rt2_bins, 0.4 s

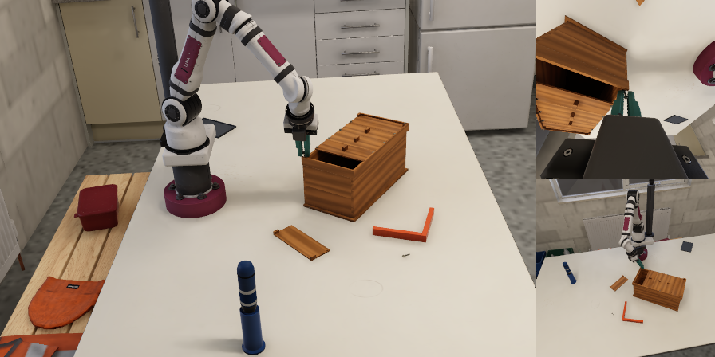R 310 -36 163, 1 44 -90, -99 14 6, 6. Camera 363 -1603 975, -8 87 -49, 100 5 -8

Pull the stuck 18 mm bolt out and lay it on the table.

0 129 129 129 128 128 128 255
